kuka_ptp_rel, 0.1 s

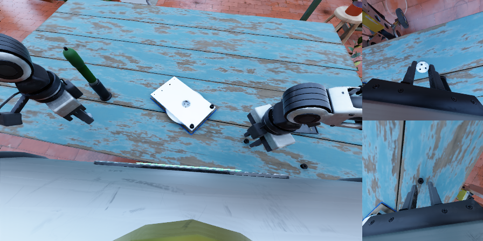R joints 74 66 -104 141 63 -78 -31, 253 -214 807, 0 0 -100, -94 -34 0, 27. L joints 43 88 -57 138 78 -82 15, 271 313 862, 0 0 -100, 58 82 0, 30. Torso joints 373. Base. Head 4 64. Camera 102 4 1225, 44 3 -90, 7 -100 0

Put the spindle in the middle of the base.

R: PTP_REL {A1 0.46, A2 -0.10, A3 -0.81, A4 -0.10, A5 -0.21, A6 0.40, A7 0.13}
L: PTP_REL {A1 4.59, A2 -5.79, A3 -3.89, A4 0.40, A5 -1.11, A6 -3.32, A7 -4.60}
L: GRIP(0.0)
SET_torso({t1 1.3})
